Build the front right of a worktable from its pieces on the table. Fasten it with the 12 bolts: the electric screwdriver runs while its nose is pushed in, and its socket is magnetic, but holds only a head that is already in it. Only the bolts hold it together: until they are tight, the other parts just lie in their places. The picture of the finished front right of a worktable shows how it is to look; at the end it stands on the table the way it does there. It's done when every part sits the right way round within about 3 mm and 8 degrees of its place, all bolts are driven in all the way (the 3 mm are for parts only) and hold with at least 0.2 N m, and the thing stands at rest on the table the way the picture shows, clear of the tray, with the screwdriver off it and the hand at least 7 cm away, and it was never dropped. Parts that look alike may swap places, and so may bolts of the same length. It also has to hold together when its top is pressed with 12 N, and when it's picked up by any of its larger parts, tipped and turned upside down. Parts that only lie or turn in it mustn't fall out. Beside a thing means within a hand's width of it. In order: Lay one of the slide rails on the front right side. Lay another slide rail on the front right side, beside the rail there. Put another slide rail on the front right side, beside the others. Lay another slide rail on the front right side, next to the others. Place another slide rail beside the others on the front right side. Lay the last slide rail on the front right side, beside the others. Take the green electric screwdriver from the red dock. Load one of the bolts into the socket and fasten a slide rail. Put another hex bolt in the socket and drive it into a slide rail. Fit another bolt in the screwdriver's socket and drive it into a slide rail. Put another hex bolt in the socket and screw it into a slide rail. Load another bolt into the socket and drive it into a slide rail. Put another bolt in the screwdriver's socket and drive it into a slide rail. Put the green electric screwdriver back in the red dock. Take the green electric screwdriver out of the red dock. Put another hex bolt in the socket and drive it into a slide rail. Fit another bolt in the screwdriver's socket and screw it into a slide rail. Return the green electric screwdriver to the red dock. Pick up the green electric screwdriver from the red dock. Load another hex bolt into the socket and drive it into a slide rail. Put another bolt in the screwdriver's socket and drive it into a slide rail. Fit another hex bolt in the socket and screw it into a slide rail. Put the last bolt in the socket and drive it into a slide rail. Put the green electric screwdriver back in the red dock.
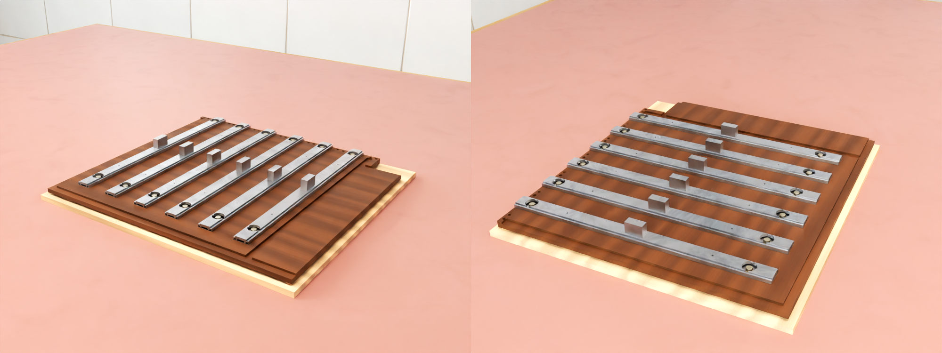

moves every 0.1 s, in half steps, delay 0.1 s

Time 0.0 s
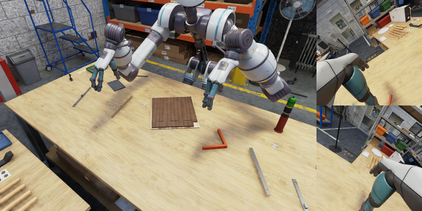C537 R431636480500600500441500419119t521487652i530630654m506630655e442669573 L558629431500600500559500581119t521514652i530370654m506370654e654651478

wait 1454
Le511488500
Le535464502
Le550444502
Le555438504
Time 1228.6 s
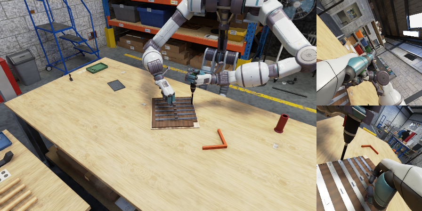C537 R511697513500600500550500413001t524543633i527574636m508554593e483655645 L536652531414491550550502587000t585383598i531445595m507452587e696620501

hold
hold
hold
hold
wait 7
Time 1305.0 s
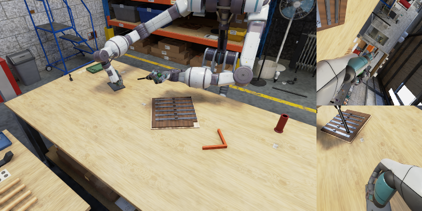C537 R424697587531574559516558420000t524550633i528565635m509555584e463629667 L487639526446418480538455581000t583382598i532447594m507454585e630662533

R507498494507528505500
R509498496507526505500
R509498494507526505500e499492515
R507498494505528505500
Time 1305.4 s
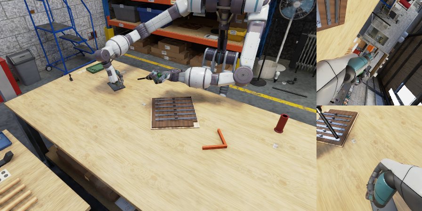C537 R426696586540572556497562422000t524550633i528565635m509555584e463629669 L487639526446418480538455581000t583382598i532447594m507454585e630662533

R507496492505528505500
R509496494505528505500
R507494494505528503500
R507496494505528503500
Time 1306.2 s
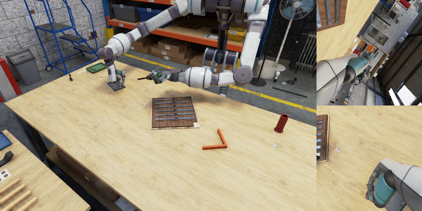C537 R430695583556571543464567436000t524550633i528565635m509555584e464627675 L487639526446418480538455581000t583382598i532447594m507454585e630662533

hold
hold
hold
hold
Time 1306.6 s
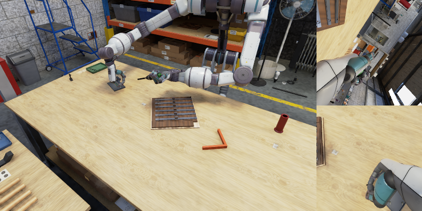C537 R430695582558571540459568439000t524550633i528565635m509555584e464627675 L487639526446418480538455581000t583382598i532447594m507454585e630662533

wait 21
Rt500503498
hold
hold
hold
hold
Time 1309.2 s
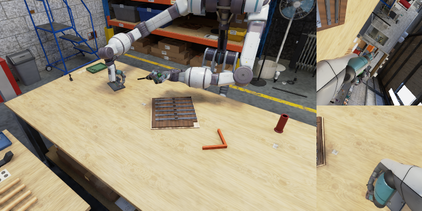C537 R430695582558571540459568439000t524550633i528565635m509555584e464628675 L487639526446418480538455581000t583382598i532447594m507454585e630662533

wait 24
R507496494
R518490488498500500500
R528484477498502502500
R536478469497502503500
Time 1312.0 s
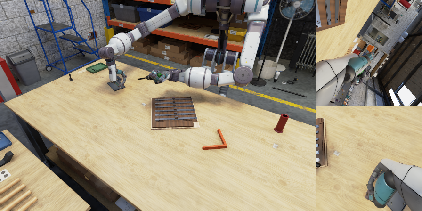C537 R433693580558571539459567438000t524550633i528565635m509555584e464628675 L487639526446418480538455581000t583382598i532447594m507454585e630662533

R542472466497502503500
R542472466497502503500
R544472466496502501500
R546472467496502501500
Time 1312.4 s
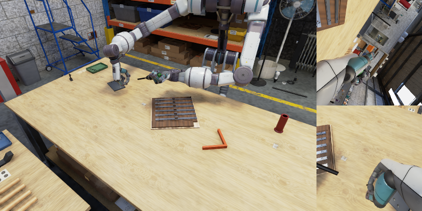C537 R441688573557574537456565438000t524550633i528565635m509555584e464628675 L487639526446418480538455581000t583382598i532447594m507454585e630662533

R546472469497502503500
R546472469497504503500
R541476471496502501500
R533478474
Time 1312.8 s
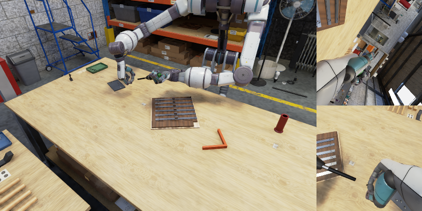C537 R451682566556576534454562437000t524550633i528565635m509555584e465629674 L487639526446418480538455581000t583382598i532447594m507454585e630662533

R528484477
R523488483500502500500
R514492491
R505494497
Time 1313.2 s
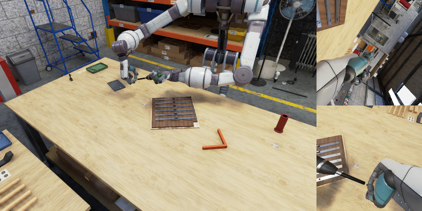C537 R457679561556576533453562437000t524550633i528565635m509555584e465631672 L487639526446418480538455581000t583382598i532447594m507454585e630662533

hold
hold
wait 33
Rt501503498
hold
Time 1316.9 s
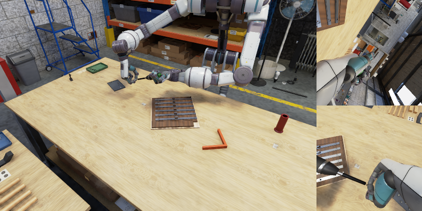C537 R457679561556576533453562437000t524550633i528565635m509555584e465631671 L487639526446418480538455581000t583382598i532447594m507454585e630662533

hold
hold
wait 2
R502500500498500500500
R502502500497502503500
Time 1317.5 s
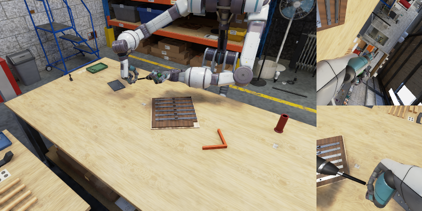C537 R457679561556576533453562437000t524550633i528565635m509555584e465631671 L487639526446418480538455581000t583382598i532447594m507454585e630662533

R502500498495502503500
R503498497495502503500
R503498497498500500500
R503500497503500497500
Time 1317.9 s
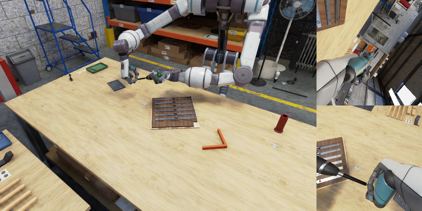C537 R457679560555578530451559435000t524550633i528565635m509555584e465631673 L487639526446418480538455581000t583382598i532447594m507454585e630662533

R501500496503498497500
R501502496503498497500
hold
R502500500504498499500
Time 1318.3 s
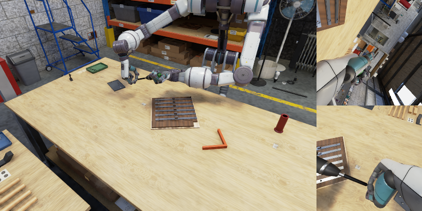C537 R458679560556576532453561436000t524550633i528565635m509555584e465631671 L487639526446418480538455581000t583382598i532447594m507454585e630662533

R502498502503498497500
R502498500503498497500
hold
R500500500503498497500i500500501
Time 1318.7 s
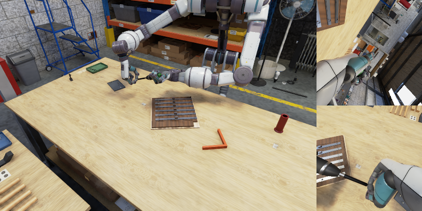C537 R458679560557575534455563437000t524550633i528565635m509555584e465632669 L487639526446418480538455581000t583382598i532447594m507454585e630662533

R500498500503498497500
R500498498503498497500
Rt500502499i500499499
R502502500502498498500
